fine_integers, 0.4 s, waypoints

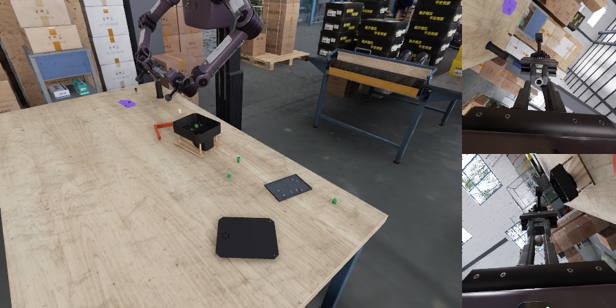R 397 91 1000, 0 100 0, -50 0 -86, 14. L 397 142 1000, 0 -100 0, 50 0 86, 28. Base. Camera 955 1331 1394, -53 -64 -55, -78 63 1
39728,9131,99979,-15303,4119,4161,1441,39746,14165,99955,15334,4142,-4138,2756,0,0,0

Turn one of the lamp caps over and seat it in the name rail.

39716,9097,99971,-15311,4121,4170,2,39667,11764,100117,15339,4146,-4137,2756,-4,24,1
